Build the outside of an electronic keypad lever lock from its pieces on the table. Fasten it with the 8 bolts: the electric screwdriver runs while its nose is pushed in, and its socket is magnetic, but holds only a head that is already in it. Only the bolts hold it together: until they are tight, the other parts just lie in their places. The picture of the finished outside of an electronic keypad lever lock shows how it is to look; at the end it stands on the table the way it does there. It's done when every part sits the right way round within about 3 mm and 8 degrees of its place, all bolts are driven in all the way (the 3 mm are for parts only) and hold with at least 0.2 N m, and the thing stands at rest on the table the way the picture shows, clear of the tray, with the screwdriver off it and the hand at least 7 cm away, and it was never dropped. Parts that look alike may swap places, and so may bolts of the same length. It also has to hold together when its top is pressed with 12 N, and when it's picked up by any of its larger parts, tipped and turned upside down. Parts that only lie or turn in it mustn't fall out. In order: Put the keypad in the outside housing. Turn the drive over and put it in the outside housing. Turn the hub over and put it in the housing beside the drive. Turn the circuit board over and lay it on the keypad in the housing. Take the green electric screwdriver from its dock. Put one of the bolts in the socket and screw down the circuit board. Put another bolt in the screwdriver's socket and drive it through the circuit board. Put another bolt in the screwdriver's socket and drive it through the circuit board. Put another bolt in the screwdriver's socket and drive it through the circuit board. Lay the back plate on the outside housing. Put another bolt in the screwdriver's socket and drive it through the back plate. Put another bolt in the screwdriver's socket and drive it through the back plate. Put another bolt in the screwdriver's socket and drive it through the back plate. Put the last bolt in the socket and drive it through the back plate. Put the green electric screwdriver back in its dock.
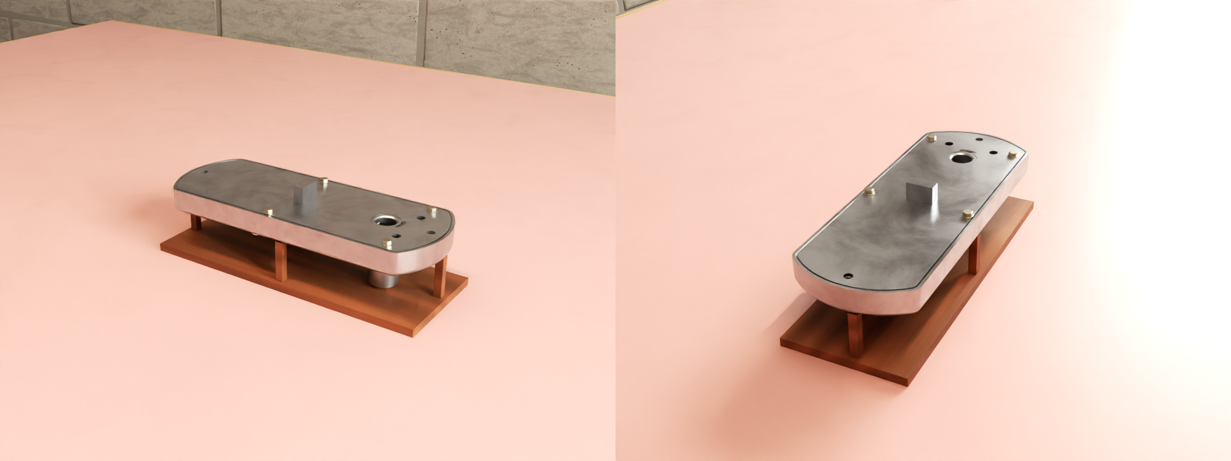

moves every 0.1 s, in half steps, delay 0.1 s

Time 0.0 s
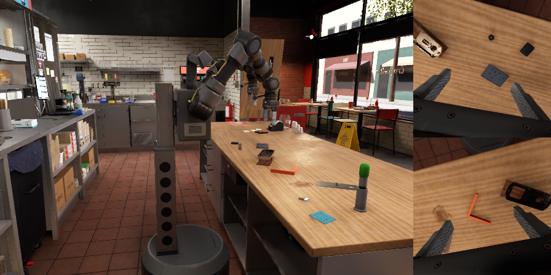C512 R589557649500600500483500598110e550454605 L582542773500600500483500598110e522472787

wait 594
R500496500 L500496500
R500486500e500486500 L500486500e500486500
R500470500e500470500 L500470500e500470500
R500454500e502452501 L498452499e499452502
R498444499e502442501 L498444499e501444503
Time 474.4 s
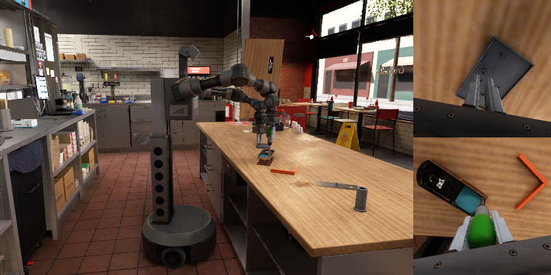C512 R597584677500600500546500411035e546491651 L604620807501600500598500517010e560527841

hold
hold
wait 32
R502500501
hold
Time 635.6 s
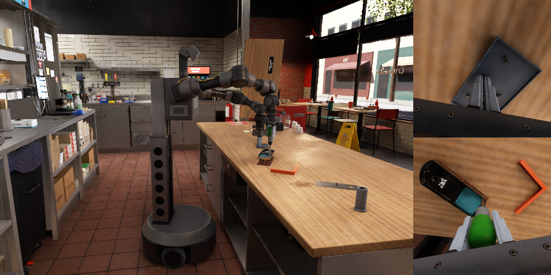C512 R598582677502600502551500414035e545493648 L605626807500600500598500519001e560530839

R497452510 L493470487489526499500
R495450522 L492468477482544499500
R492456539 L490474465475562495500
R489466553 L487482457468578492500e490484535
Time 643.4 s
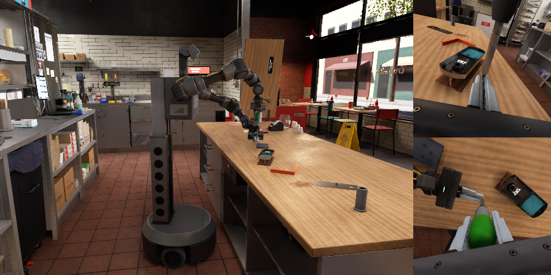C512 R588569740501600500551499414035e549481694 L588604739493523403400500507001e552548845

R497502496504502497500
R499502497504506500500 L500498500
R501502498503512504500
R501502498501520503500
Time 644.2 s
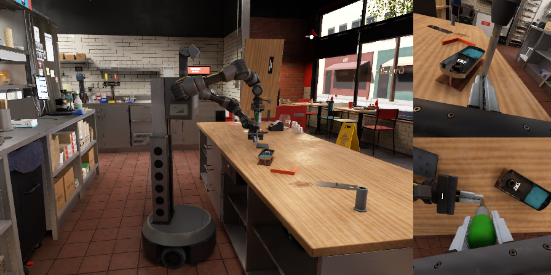C512 R588569739503600501533500406035e550482691 L588604739493523403400500507001e552548845

R499500502500536500500
R499502502500536500500e500502504
R500502500500536500500e496494507
R500500500500536500500 Le504496497
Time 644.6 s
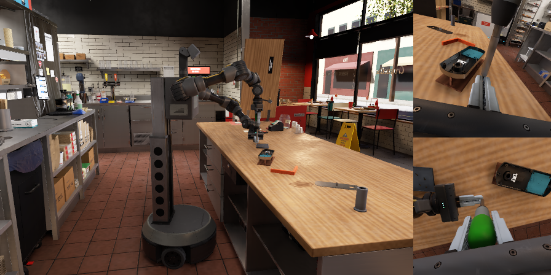C512 R588569739503600500508500400035e550484692 L588604739493523403400500507001e552548845

R500500500500536500500
R500500500500536500500
R498500499500536500500e500500500
R498500499501536498500e496492503
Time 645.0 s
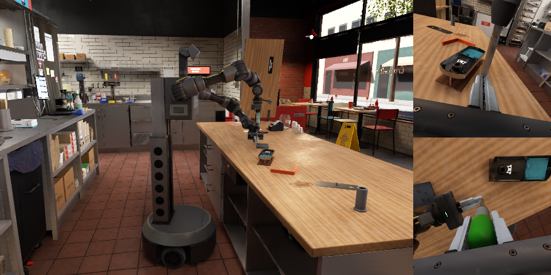C512 R588569739502600500484500401035e550484692 L588604739493523403400500507001e553548844

R498500499500534500500
R498500499500534500500
R500500500500536500500
R500502500500536500500e501498503
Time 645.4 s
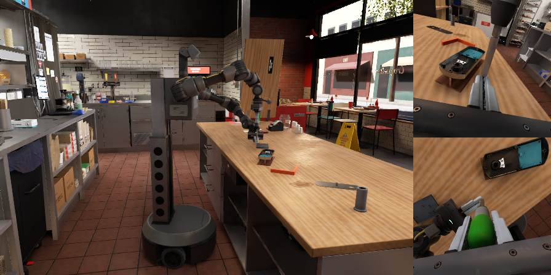C512 R588569739502600499460500408035e549483693 L588603739493523403400500507001e553548845

R500500500500536500500 L500498500498500499500
R497498501500536500500e497492505
R497500501500534500500
R500498500500518500500
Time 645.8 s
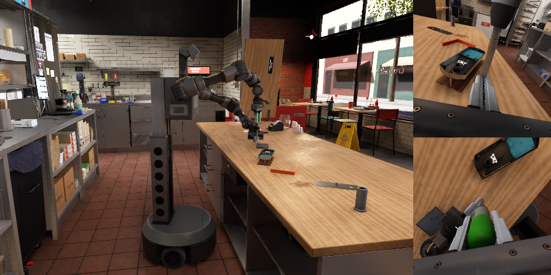C512 R588570739502600499438500421035e550483693 L588603739493523403400501507001e553548844

R500498500500500500500
R500500500500492500500 L498500499
hold
hold
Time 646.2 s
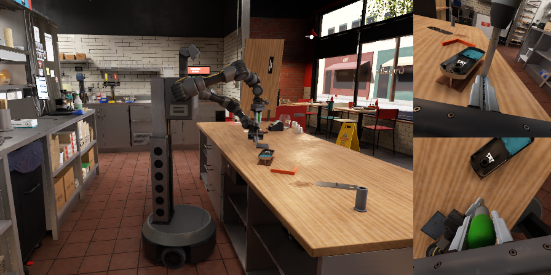C512 R588570739502600498434500425035e549483694 L588603739493523403400501507001e553548845

hold
hold
hold
hold
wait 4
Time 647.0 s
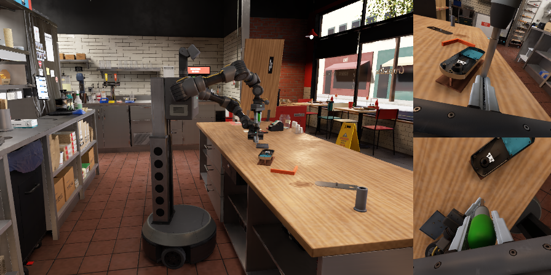C512 R588570739502600498435500424035e549483694 L588603739493523403400501507001e553548845

hold
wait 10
L500500500500500500515
L500500500500500500509
hold
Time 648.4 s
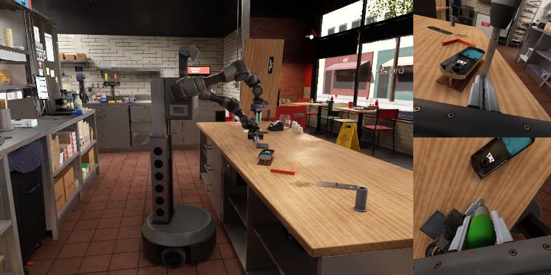C512 R588570739502600498435500424035e549483694 L588604739494523403400501507007e553548844

R498498499
hold
hold
hold
hold
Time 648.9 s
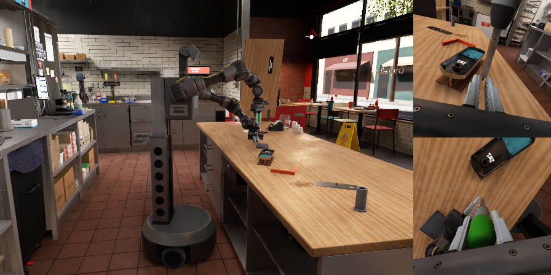C512 R588570739502600498435500424035e549483693 L588604739493523403400501507010e553548844

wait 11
L499498502
R500494500 L498496508
R500490500 L499496518
R499488502 L501494528
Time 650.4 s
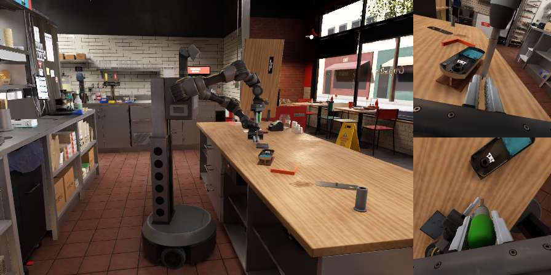C512 R588569739502600498435500424035e549483694 L588603740493523403400500507010e553548845

R499488502 L501492535
R499488502 L502490538
R500490500 L501490535
L500492525
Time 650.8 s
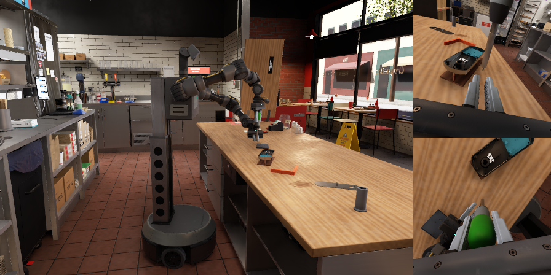C512 R588568739502600498435500424035e549482694 L588602747494523403400501507010e552546850

L499496513
L500498509
L502498505
hold
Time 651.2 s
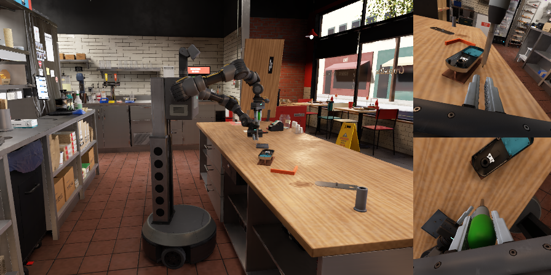C512 R588567739502600498435500424035e549482694 L588601750494523403400501507010e551545853

hold
R498498499
hold
hold
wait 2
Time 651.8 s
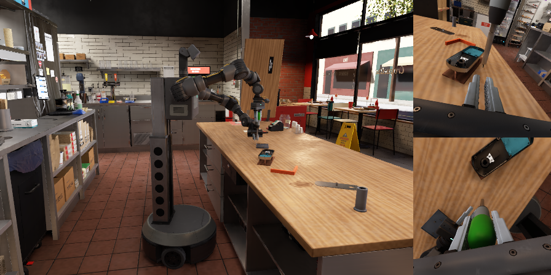C512 R588567739502600498435500424035e549482694 L588601750493523403400501507010e551545853

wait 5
L497492501
L497482501
L499466502
L500452500
L500444500
